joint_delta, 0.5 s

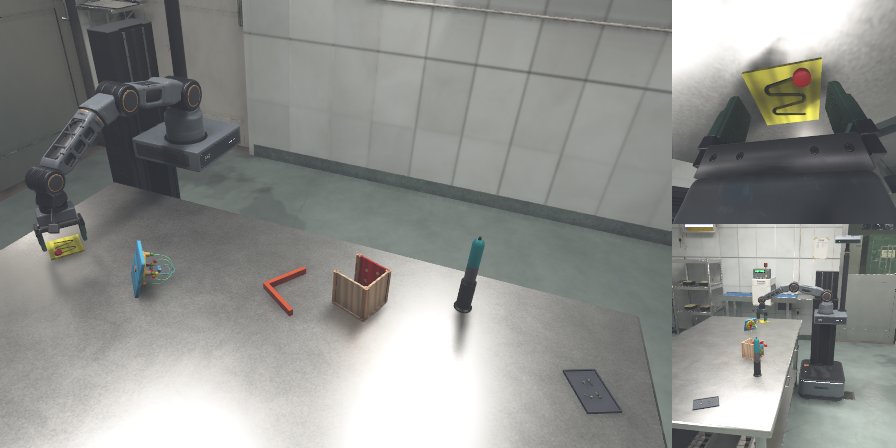R joints 89 70 49 2 60 124, 71 -622 38, 2 -2 -100, -57 -83 0, 94. Torso joints 480. Base. Camera 1170 -1438 872, -27 80 -54, 93 35 5

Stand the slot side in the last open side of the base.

R503520505500472493499 B500500500
